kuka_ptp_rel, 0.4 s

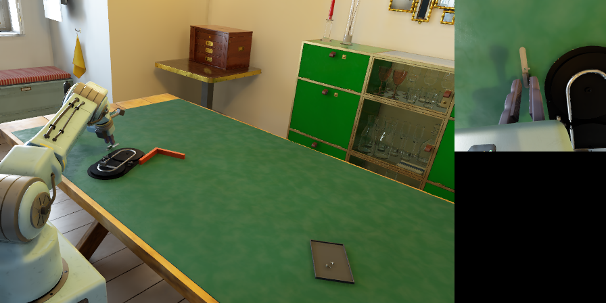R joints -41 75 27 43 -63 55 -149, 594 570 38, 38 19 -91, 44 -90 0, 14. Torso joints 493. Base. Camera -91 -642 640, 69 59 -42, 68 -73 8

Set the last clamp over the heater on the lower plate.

PTP_REL {A1 -0.03, A2 0.38, A3 0.04, A4 -0.34, A5 0.09, A6 0.01, A7 -0.27}
